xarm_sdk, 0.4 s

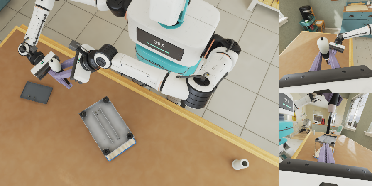R 424 -297 199, 17 98 -12, 98 -17 0, 2. L 428 -281 371, 30 -72 -63, -92 -38 -1, 29. Base. Camera 624 176 1220, -30 -16 -94, -49 87 0
right.set_servo_cartesian([423.8, -297.0, 198.7, 178.0, -83.2, 82.0])
right.set_gripper_position(11)
left.set_servo_cartesian([427.5, -280.7, 370.8, -179.4, -51.2, -68.0])
left.set_gripper_position(192)
base.move(0.0, 0.0, 0.0)

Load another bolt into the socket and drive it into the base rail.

right.set_servo_cartesian([423.8, -296.6, 198.6, 178.0, -83.2, 81.9])
right.set_gripper_position(0)
left.set_servo_cartesian([427.4, -293.5, 349.6, -179.2, -51.8, -70.5])
left.set_gripper_position(0)
